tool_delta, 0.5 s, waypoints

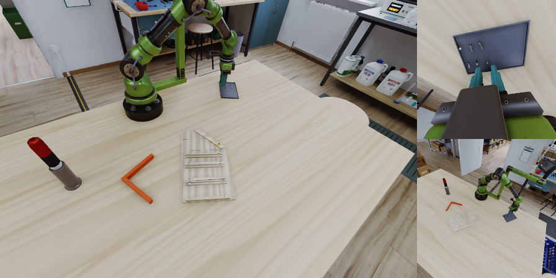R 120 546 906, 0 100 1, 5 1 -100, 22. Camera 584, 6 74 67, 100 -8 0

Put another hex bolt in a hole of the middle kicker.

R501504513499492501487
